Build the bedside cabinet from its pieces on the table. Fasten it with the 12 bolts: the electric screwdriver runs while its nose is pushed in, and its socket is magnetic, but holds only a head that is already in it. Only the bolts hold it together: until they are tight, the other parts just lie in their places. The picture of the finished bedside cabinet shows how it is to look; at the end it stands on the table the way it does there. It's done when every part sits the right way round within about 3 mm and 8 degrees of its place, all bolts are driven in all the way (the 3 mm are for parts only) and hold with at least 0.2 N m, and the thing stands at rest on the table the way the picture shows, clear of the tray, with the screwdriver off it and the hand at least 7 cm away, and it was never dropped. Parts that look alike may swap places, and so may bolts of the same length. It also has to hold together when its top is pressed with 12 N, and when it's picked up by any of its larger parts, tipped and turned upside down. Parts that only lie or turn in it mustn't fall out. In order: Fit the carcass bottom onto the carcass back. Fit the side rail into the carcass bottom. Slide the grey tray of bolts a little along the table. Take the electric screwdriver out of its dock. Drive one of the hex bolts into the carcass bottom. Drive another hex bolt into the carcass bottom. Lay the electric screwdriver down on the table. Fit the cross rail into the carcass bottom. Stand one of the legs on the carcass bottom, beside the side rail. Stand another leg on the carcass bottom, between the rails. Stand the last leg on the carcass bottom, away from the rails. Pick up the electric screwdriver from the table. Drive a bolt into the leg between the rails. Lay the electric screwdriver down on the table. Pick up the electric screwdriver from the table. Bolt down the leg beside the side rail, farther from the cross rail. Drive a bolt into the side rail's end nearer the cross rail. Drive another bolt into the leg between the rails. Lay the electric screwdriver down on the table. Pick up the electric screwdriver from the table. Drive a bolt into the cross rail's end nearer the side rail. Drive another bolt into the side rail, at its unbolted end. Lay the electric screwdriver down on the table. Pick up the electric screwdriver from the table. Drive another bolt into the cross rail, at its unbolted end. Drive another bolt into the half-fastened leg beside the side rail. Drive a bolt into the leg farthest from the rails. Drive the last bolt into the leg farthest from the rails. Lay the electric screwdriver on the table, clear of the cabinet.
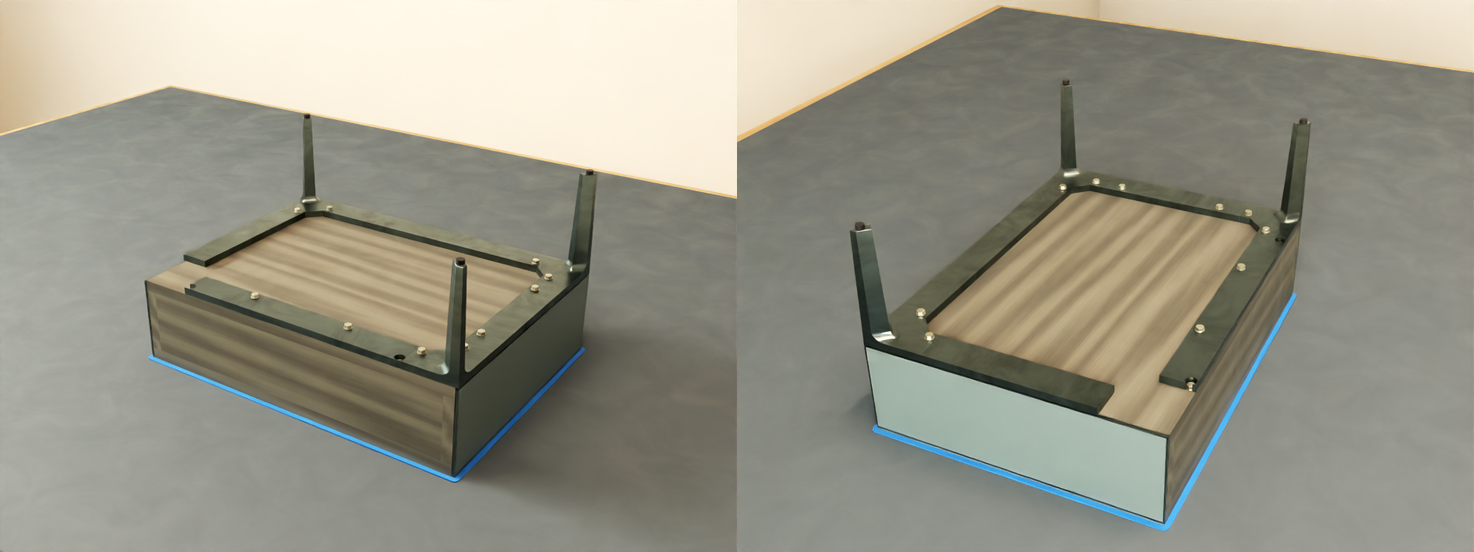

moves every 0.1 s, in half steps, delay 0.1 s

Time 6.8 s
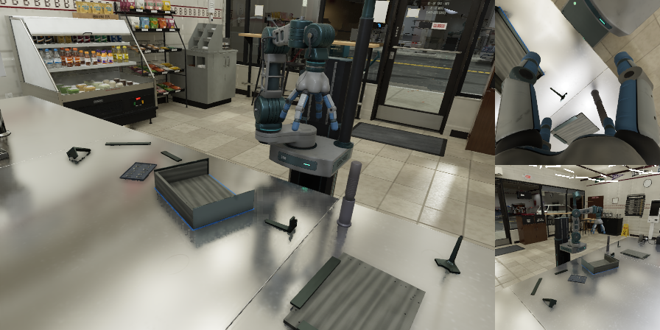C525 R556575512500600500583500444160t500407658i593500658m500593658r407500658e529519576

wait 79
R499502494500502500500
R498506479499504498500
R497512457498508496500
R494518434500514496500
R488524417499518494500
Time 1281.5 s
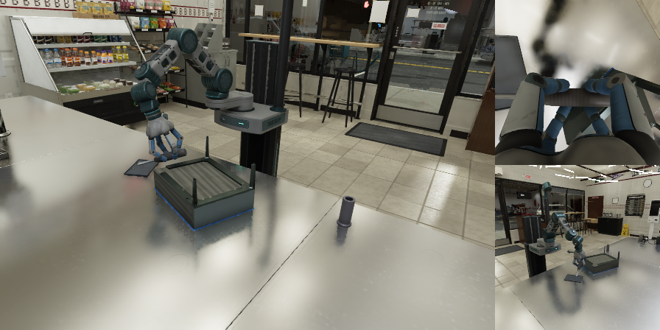C525 R431630550535594497560476424044t500468655i531500656m500531656r470500656e436525599

Ri466501481m501465480r534501480
Ri466501481m501465480r534501480
Ri466501481m501465480r534501480
Ri466501481m501465480r534501480
Ri466501481m501465480r534501480
Ri466501481m501465480r534501480
Ri466501481m501465480r534501480
Ri466501481m501465480r534501480
Ri466501481m501465480r534501480
Ri465501481m501465480r534501480
Ri465501481m501465480r534501480
Ri466501481m501465480r534501480
Ri466501481m501465480r534501480
Ri466501481m501465480r534501480
Ri466501481m501465480r534501480
Ri466501481m501465480r534501480
Ri466501481m501465480r534501480
R490506503i466501481m501465480r534501480
R479516504i465501481m501465480r534501480
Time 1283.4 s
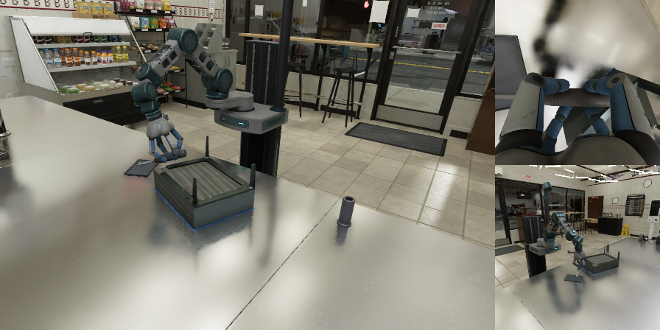C525 R431630549534594497561476424044t500468655i531500656m500531656r470500656e437524599

R481516503i465501481m501465480r534501480
R492506502i466501481m501465480r534501480
Ri466501481m501465481r534501480
Ri466501481m501465481r534501480
Ri465501481m501465481r534501480
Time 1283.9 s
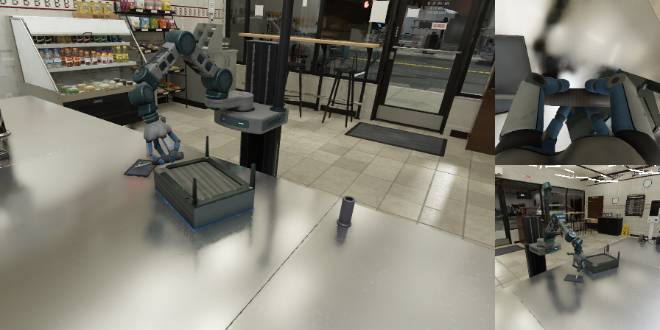C525 R428633550534594497561476424044t500468655i531500656m500531656r470500656e435527599

Ri465501481m501465481r534501480
Ri466501481m501465481r534501480
Ri466502481m501465481r534501480
Ri465502481m501465481r534501480
Ri465502481m501465481r534501480
R500506500i465502481m501465481r534502480
R500512500i466502481m501465481r534502480
R500510500i466502481m501465481r534502480
Ri465502481m501465481r534502480
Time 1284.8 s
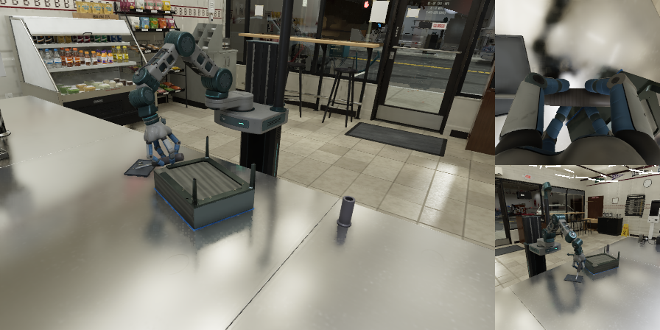C525 R428635550534594497561476424044t500468655i531500656m500531656r470500656e434527598

Ri465502481m501465481r534502480
Ri465502481m501465481r534502480
Ri465502481m501465481r534502480
Ri465502481m501465481r534502480
Ri465502481m501465481r534502480
Ri465502481m501465481r534502480
Ri465502481m501465481r534502480
Rt500520492i465502481m501465481r534502480
Ri465502481m501465481r534502480
Ri465502481m501465481r534502480
Ri465502480m501465480r534502479
Ri465502480m501465480r534502479
Ri465502481m501465481r534502480
Ri465502481m501465481r534502480
Ri465502481m501465481r534502480
R498498501i465502481m501465481r534502480
R495500503i465502481m501465481r534502480
R492500506499498498500i465502481m501465481r534502480
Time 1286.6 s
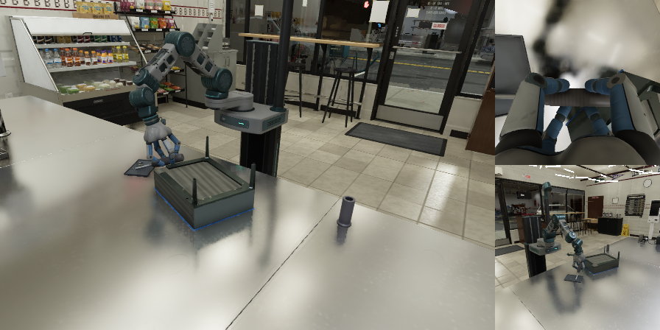C525 R428635550534594497561476424044t500468656i531500656m500531656r470500655e434528598

R491500504i465502481m501465481r534502480
R492500502i465502481m501465481r534502480
R496498500i465502481m501465481r534502480
R495498503i465502480m502465480r534502479
R495498503i465502480m502465480r534502479
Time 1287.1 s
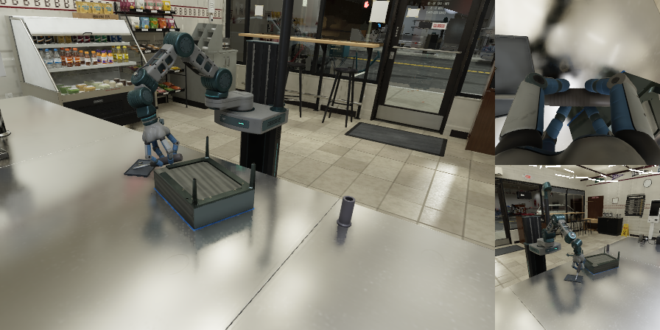C525 R427635551534594497562476425044t500468656i531500656m500531656r470500655e433528599

Ri465502481m502465481r534502480
Ri465502481m502465481r534502480
Ri465502481m502465481r534502480
Ri465502481m502465481r534502480
Ri465502481m502465481r534502480
Ri465502480m502465480r534502480
Ri465502480m502465480r534502480
Ri465502481m502465481r534502480
Ri465502481m502465481r534502480
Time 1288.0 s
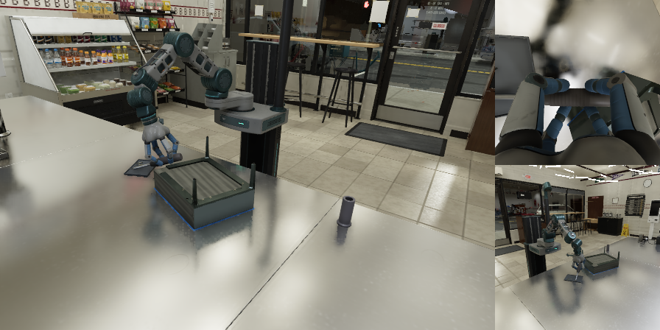C525 R426635551534594497562475425044t500468656i531500656m500531656r470500655e433528599

Ri465502480m502465480r534502480
Ri465502480m502465480r534502480
Ri465502480m502465480r534502480
Ri465502480m502465480r534502480
R497500504i465502480m502465480r534502480
R501498506i465502480m502465480r534502480
Ri465502480m502465480r534502480
Ri465502480m502465480r534502480
Ri465502480m502465480r534502480
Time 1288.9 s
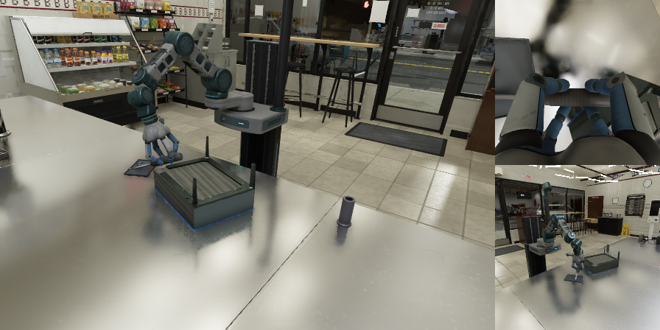C525 R427635552534594497562475425044t500468656i531500656m500531656r470500655e433528599

Ri465502480m502465480r534502480
Ri465502480m502465480r534502480
Ri465502480m502465480r534502480
Ri465502480m502465480r534502480
Ri465502480m502465480r534502480
Rt500519492i465502480m502465480r534502480
R498498501i465502480m502465480r534502480
Ri465502480m502465480r534502480
Ri465502480m502465480r534502480
Ri465502480m502465480r534502480
Ri465502480m502465480r534502480
R500500500i465502480m502465480r534502480
R503500501i465502480m502465480r534502480
R503500496i465502480m502465480r534502480
R503498492i465502480m502465480r534502480
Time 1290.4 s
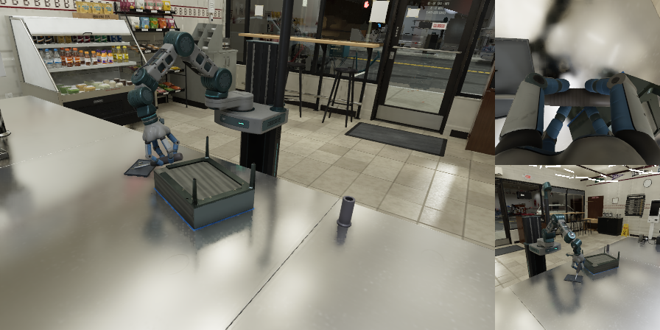C525 R427635552534594497561475425044t500468656i531500656m500531656r470500655e433527599

R501498493i465502480m502465480r534502480
R497498499i465502480m502465480r534502480
R495500503i465502480m502465480r534502480
R495500503499500498500i465502480m502465480r534502480
Ri465502480m502465480r534502480
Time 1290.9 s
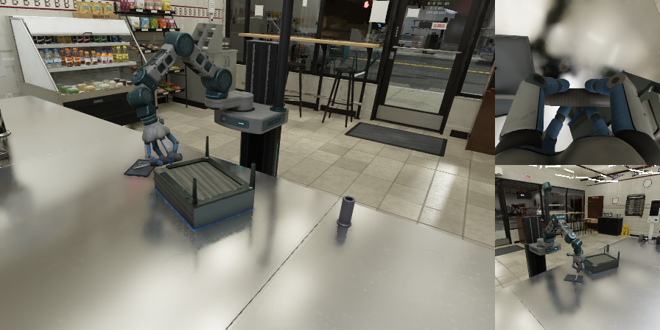C525 R426635551534594497561475425044t500468656i531500656m500531656r470500655e433528599

Ri465502480m502465480r534502480
Ri465502480m502465480r534502480
Ri465502480m503465480r534502480
Ri465502480m503465480r534502480
Ri465502480m503465480r534502480
Ri465502480m503465480r534502480
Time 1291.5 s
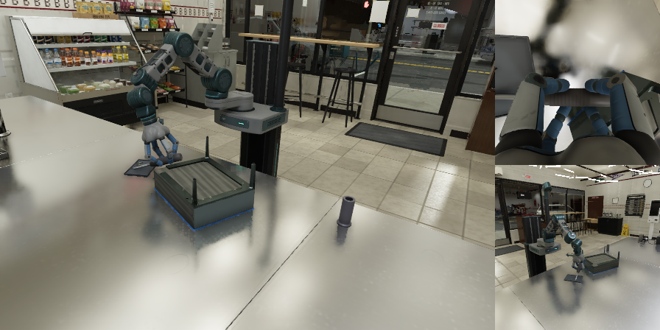C525 R426635551534594497561475425044t500468656i531500656m500531656r470500655e433528599

Ri465502480m503465480r534502480
Ri465502480m503465480r534502480
Ri465502480m503465480r534502480
Ri465502480m503465480r534502480
Ri465502480m503465480r534502480
Ri465502480m503465480r534502480
Ri464502480m503465480r534502480
Ri464502480m503465480r534502480
R500498504i464502480m503465480r534502480
R501498506i464502480m503465480r534502480
Ri465502480m503465480r534502480
Ri465502480m503465480r534502480
Ri465502480m503465480r534502480
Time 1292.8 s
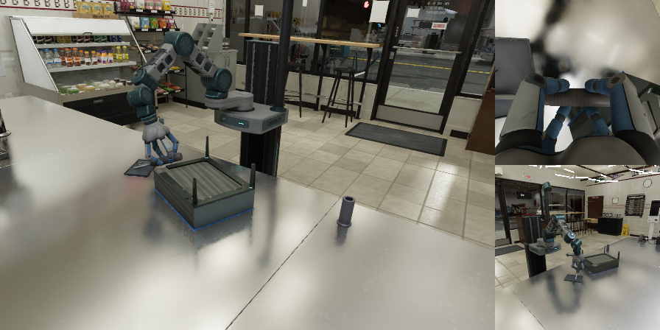C525 R426635552534594497561475425044t500468656i531500656m500531656r470500655e433528599

Ri464502479m503465480r534502480
Ri464502480m503465480r534502480
Ri465502480m503465480r534502480
Ri465502480m503465480r534502480
Ri465502480m503465480r534502480
Ri464502479m503465479r533502480
Ri464502479m503465479r533502480
Ri465502480m503465480r533502480
Ri465502480m503465480r533502480
Ri465502480m503465480r533502481
Ri465502480m503465480r533502481
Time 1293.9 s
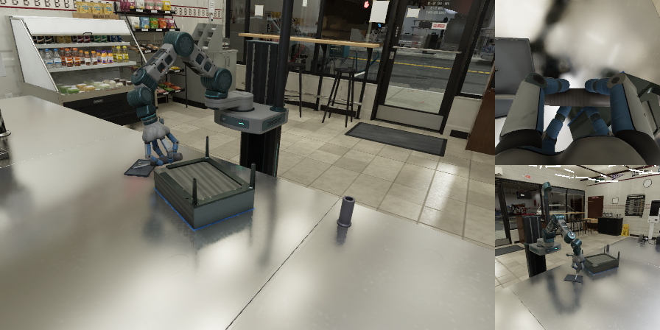C525 R426635552534594497561475425044t500468656i531500656m500531656r470500655e433528599

Ri465502480m503465480r533502481
Ri465502480m503465480r533502481
R499500503i465502480m503465480r533502481
R499498503504498498500i465502480m503465480r533502481
R498498501511496499500i465502480m503465480r533502481
R499498498515494499500i465502480m503465480r533502481
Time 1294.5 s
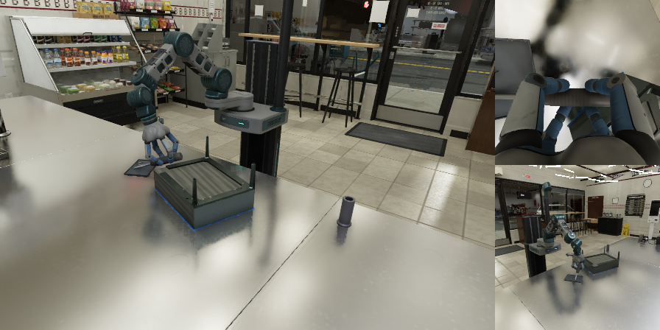C525 R426635552535594499562476425044t500468656i531500656m500531656r470500655e433528599

R498498496517494498500i465502480m503465480r533502481
R499498498517494498500i465502480m503465480r533502481
R499500498515494499500i465502480m503465480r533502481
R499500498511496499500i465502480m503465480r533502481
Ri465502480m503465480r533502481
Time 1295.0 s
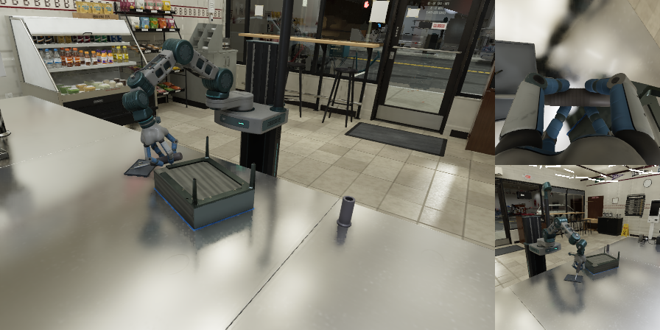C525 R426635552536592515566487426044t500468656i531500656m500531656r470500655e433535592

R500498500502500499500i465502480m503465480r533502481
Ri465502480m503465480r533502481
R500500500i465502480m503465480r533502481
Ri465502480m503465480r533502481
Ri465502480m503465480r533502481
Ri465502480m503465480r533502481
Ri465502480m503465480r533502481
Ri465502480m503465480r533502481
Ri465502480m503465480r533502481
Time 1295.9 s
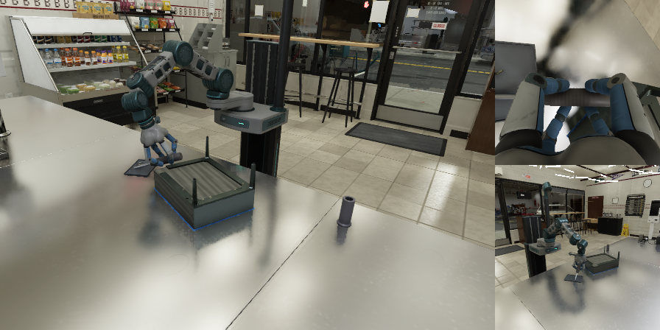C525 R426635552536592516566488426044t500468656i531500656m500531656r470500655e433536592

Ri465502480m503465480r533502481
Ri465502480m503465480r533502481
Ri465502480m503465480r533502481
R499498498i465502480m503465480r533502481
R498498496496502500500i465502480m503465480r533502481
R499498498487504500500i465502480m503465480r533502481
R499498503480506501500i465502479m503465480r533502481
R500498504480508501500i465502480m503465480r533502481
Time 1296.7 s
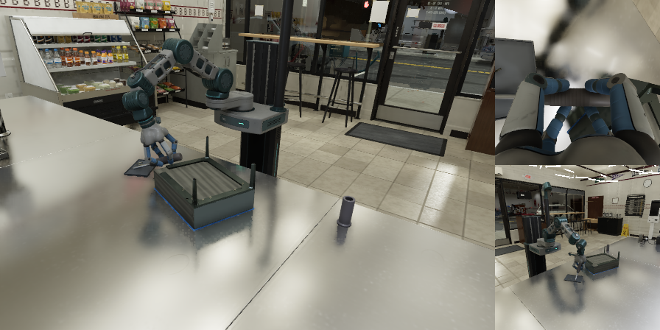C525 R426635551535593508564482425044t500468656i531500656m500531656r470500655e433532595

R499498503480508501500i465502480m503465480r533502481
R499498503480508501500i465502480m503465480r533502481
R499498503485506501500i465502480m504465481r533502481
Ri465502479m504465480r533502481
Ri465502479m504465480r533502481
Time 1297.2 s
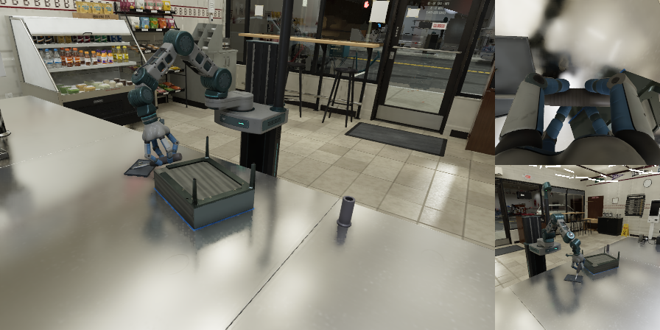C525 R426635551534594493560472425044t500468656i531500656m500531656r470500655e433527600

Ri465502479m504465480r533502481
R498498501499500498500i465502480m504465480r533502481
Ri465502480m504465480r533502481
Ri465502479m504465480r533502481
Ri465502479m504465480r533502481
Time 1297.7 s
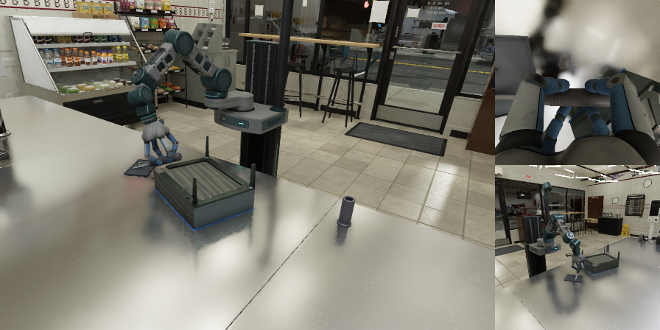C525 R426635551534594492560472425044t500468656i531500656m500531656r470500655e432527601

Ri465502479m504465480r533502481
Ri465502479m504465480r533502481
Ri465502479m504465480r533502481
Ri465502479m504465480r533502481
Ri465502479m504465480r533502481
Ri465502479m504465480r533502481
Ri465502479m504465480r533502481
R503498501i465502479m504465480r533502481
R504496500i465502479m504465480r533502481
R507492501i465502479m504465480r533502481
R510490502i465502479m504465480r533502481
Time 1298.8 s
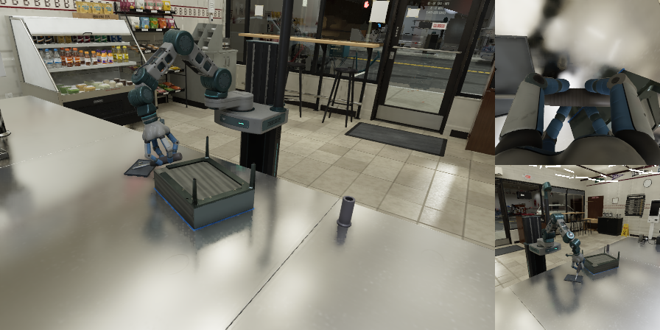C525 R426634551534594492560472425044t500468656i531500656m500531656r470500655e432527601

R513486503501500502500i465502480m504465481r533502482
R515484499500500504500i465502480m504465481r533502482
R518484496500498504500i465502479m504465480r533502481
R519486497i465502479m504465480r533502481
R519488497502500504500i465502479m504465480r533502481
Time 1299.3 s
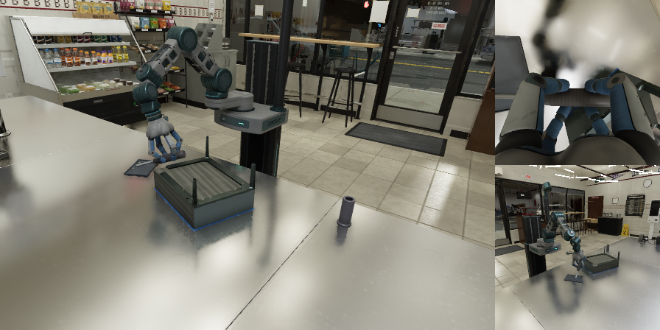C525 R431631551532594493561473425044t500468656i531500656m500531656r470500655e437523601

R515492499i465502480m504465481r533502481
R511494499500500504500i465502480m504465481r533502481
Ri465502479m504465480r533502481
Ri465502479m504465480r533502481
Ri465502479m504465480r533502481
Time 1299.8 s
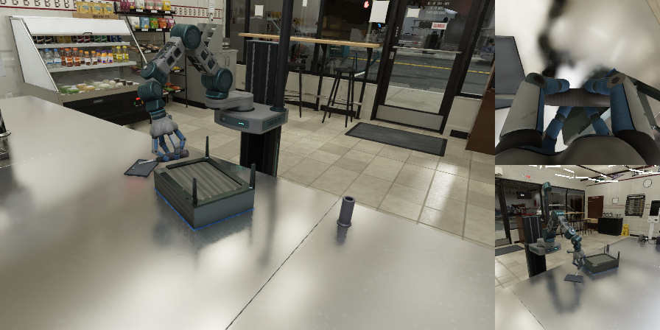C525 R433630550530595493561475425044t500468656i531500656m500531656r470500655e440521601

Ri465502480m504465481r533502481
Ri465502480m504465481r533502481
Ri465502479m504465480r533502481
Ri465502479m504465480r533502481
Ri465502479m504465480r533502481
Ri465502480m504465481r533502482
Rt501518493i465502480m504465481r533502482
Ri465502479m504465480r533502481
Ri465502479m504465480r533502481
Ri465502480m504465480r533502481
Ri465502480m504466480r533502481
Ri465502479m504466480r533502481
Ri465502479m504466480r532502481
Ri465502480m504466481r532502482
Ri465502480m504466481r532502482
Ri465502480m504466481r533502482
Ri465502480m504466481r533502482
Ri465502480m504466481r532502482
Ri465502480m504466481r532502482
Ri465502480m504466481r532502482
Ri465502480m504466481r532502482
Ri465502480m504466481r532502482
Ri465501480m504466481r532502482
Ri465501480m504466481r532502482
Ri465501480m504466481r532501482
Ri465501480m504466481r532501482
Ri465501480m504466481r532501482
R499496507500496500500i465501480m504466481r532501482
R495496513500490500500i465501480m504466481r532501482
R488496526502482499500i465501480m504466481r532501482
R482498536504476500500i465501480m504466481r532501482
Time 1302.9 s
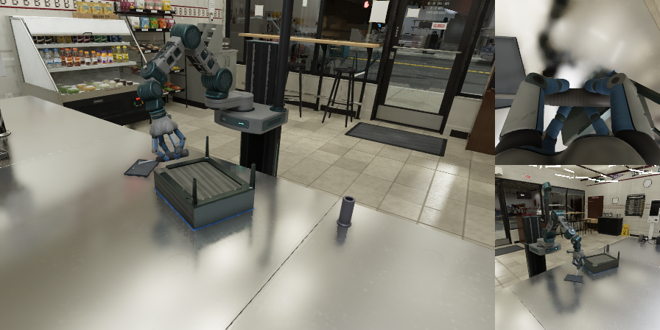C525 R433630552530595494564475427044t500468656i531500656m500531656r470500655e439520602

R475500548504468500500i465501480m504466481r532501482
R474500555504462498500i465501480m504466481r532501482
R475504557504462498500i465501480m504466481r532501482
R480506550504466498500i465501480m504466481r532501482
R486506536504474498500i465501480m504466481r532501482
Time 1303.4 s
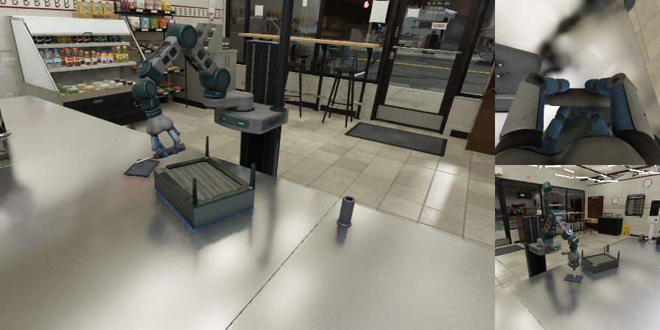C525 R427630565532595506582476448044t500468656i531500656m500531656r470500655e435521605

R490506525504482498500i465501480m504466481r532501482
R492506515502490499500i465501480m504466481r532501482
R497504508i465501480m504466481r532501482
R499502503501498502500i465501480m504466481r532501481
Ri465501480m504466481r532501481
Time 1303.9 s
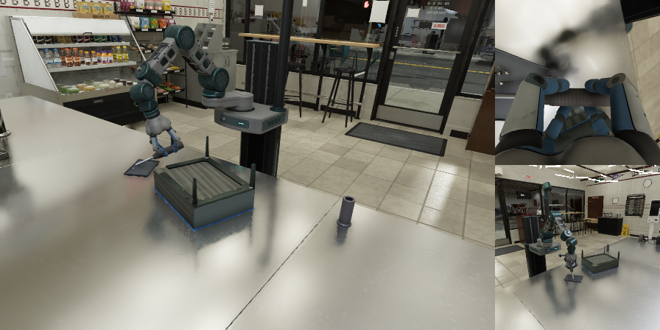C525 R424632572532594513589475461044t500468656i531500656m500531656r470500655e433522606

Ri465501480m504466481r532501482
Ri465501480m504466481r532501482
Ri465501480m504466481r532501482
Ri465501480m504466481r532501482
Ri465501480m504466481r532501482
Ri465501480m504466481r532501482
Ri465501480m504466481r532501482
Ri465501480m504466481r532501482
Ri465501480m504466481r532501482
Ri465501480m504466481r532501482
Ri465501480m505466481r532501482
Ri465501480m505466481r532501482
Ri465501480m505466481r532501482
Ri465501479m505466481r532501481
R497496499499500498500i465501479m505466481r532501481
R483490493502498495500i465501479m505466481r532501481
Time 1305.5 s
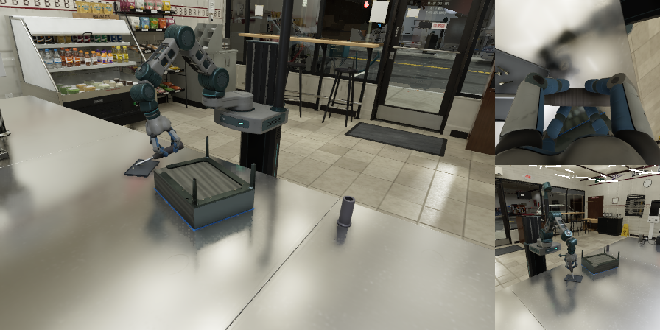C525 R424632571532594513589475461044t500468656i531500656m500531656r470500655e433522606

R468486489504498491500i465501479m505466481r532501481
R474498493504498494500i465501479m505466481r532501481
R491510496501500497500i465501479m505466481r532501481
R507510487500510500500i465501480m505466481r532501482
R514504475498520501500t501519492i465501480m505466481r532501482
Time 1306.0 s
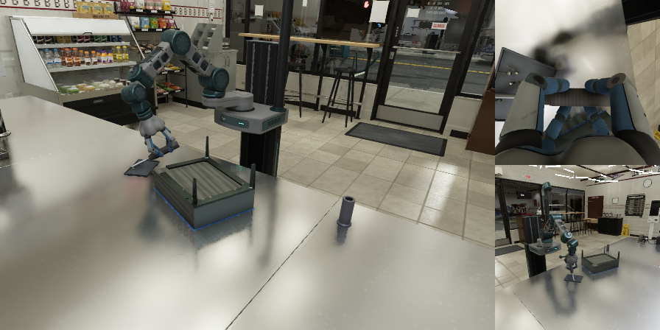C525 R420633569536592515587472459044t500468656i531500656m500531656r470500655e429527604

R515500468498524501500t501519492i465501479m505466481r532501481
R513498467500526500500i465501479m505466481r532501481
R510498466500526500500i465501479m505466481r532501481
R510500466499526498500i465501479m505466481r532501481
R510500466499526498500i465501480m505466481r532501482
